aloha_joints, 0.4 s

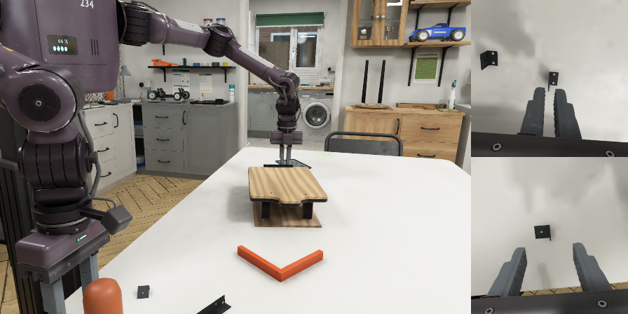R joints 90 48 -121 96 -59 -3 -58, 461 -264 80, 0 0 -100, 25 -97 0, 50. L joints 80 76 -115 62 -58 13 21, 389 621 70, 0 0 -100, 86 51 0, 10. Torso joints 780. Base. Camera 859 -492 395, -51 83 -25, 85 52 1
[1.400, 1.322, -2.005, 1.083, -1.009, 0.231, 0.375, 0.09, 1.576, 0.839, -2.114, 1.672, -1.033, -0.050, -1.010, 0.45, 0.780, 0.000, 0.000, 0.000]

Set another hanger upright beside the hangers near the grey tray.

[1.399, 1.321, -2.005, 1.083, -1.009, 0.232, 0.375, 0.09, 1.499, 0.796, -2.125, 1.592, -0.966, -0.063, -1.038, 0.11, 0.780, 0.000, 0.000, 0.000]
